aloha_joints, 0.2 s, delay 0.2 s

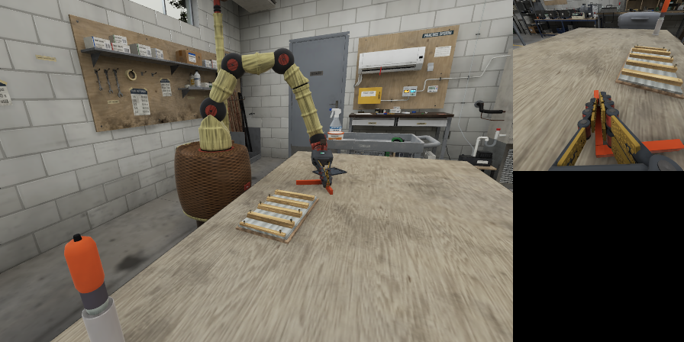R joints -26 30 46 84 -75 64 -23, 590 3 797, 31 -81 -49, -93 -36 1, 6. Torso joints 169. Base. Camera 716 -967 1141, -41 86 -29, 91 42 -3
[-0.448, 0.518, 0.803, 1.465, -1.307, 1.115, -0.403, 0.04, 0.169, 0.000, 0.000, 0.000]

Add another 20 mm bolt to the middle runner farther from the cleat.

[-0.413, 0.436, 0.792, 1.526, -1.294, 1.051, -0.452, 0.03, 0.169, 0.000, 0.000, 0.000]
